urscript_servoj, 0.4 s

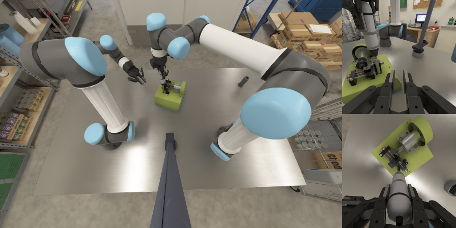R joints 40 9 89 97 90 -80, 395 37 292, 0 -1 -100, -87 -50 0, 34. L joints -7 20 101 49 53 11, 420 180 205, -69 -69 -24, -71 71 0, 17. Camera -102 -2 840, 39 -1 -92, -3 -100 0
servoj([0.7019, 0.1484, 1.5533, 1.7003, 1.5746, -1.3902]) # right
rq_move(154) # right
servoj([-0.1156, 0.3576, 1.7610, 0.8484, 0.9189, 0.1865]) # left
rq_move(204) # left

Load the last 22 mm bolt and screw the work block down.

servoj([0.7003, 0.1440, 1.5281, 1.6702, 1.5718, -1.3910]) # right
rq_move(183) # right
